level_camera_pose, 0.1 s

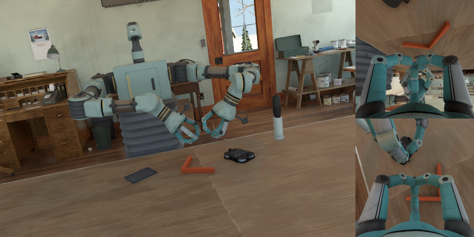R 23 374 1106, 70 71 -11, -60 49 -64, 0, tips 0 -8 131, 7 4 132, -7 4 131. L 79 365 1106, -58 81 7, 30 30 -91, 13, tips 0 14 132, 13 -7 133, -12 -7 132. Base. Camera 1247, -4 24 97, 99 15 0
R506594527570571489440549436000t500500500i500500500m500500500 L520591526442581507530530409013t500500500i500500500m500500500 B500500500

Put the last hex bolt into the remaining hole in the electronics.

R512594527573567492455539420000t500503498i497498498m503498498
